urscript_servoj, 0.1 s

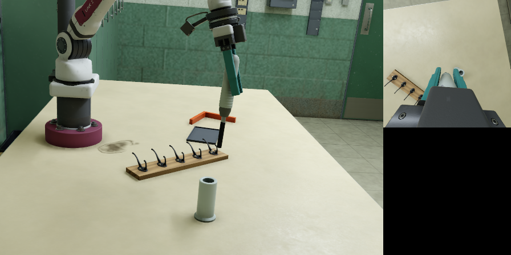R joints 43 37 61 -17 74 -47, 419 -378 1033, 27 -19 -94, -33 -94 9, 30. Camera 238 -1351 1252, 9 95 -31, 99 -7 8
servoj([0.7554, 0.6479, 1.0613, -0.3047, 1.3000, -0.8157])
rq_move(161)

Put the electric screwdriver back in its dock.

servoj([0.8801, 0.7644, 0.8562, -0.2402, 1.4509, -1.0968])
rq_move(255)
